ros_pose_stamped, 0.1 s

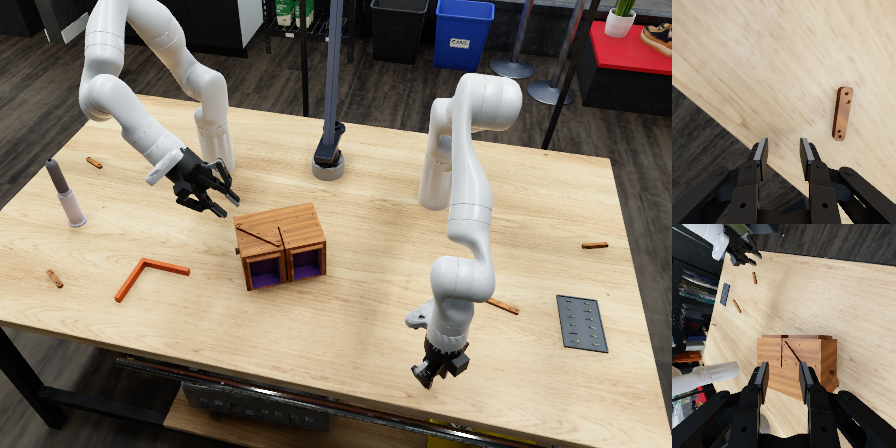R 477 -116 268, -1 68 -74, 39 -68 -63, 34. L 654 382 51, 0 0 -100, -74 68 0, 36. Camera 1250 296 1046, -69 -15 -70, -22 98 1
right_pose: {position: {x: 0.4771, y: -0.1158, z: 0.2680}, orientation: {x: -0.913, y: -0.187, z: -0.070, w: 0.357}}
right_gripper: {position: 0.0343}
left_pose: {position: {x: 0.6539, y: 0.3817, z: 0.0513}, orientation: {x: -0.401, y: 0.916, z: -0.001, w: 0.001}}
left_gripper: {position: 0.0360}

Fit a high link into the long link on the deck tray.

left_pose: {position: {x: 0.6230, y: 0.4095, z: 0.0513}, orientation: {x: -0.405, y: 0.914, z: -0.002, w: 0.002}}
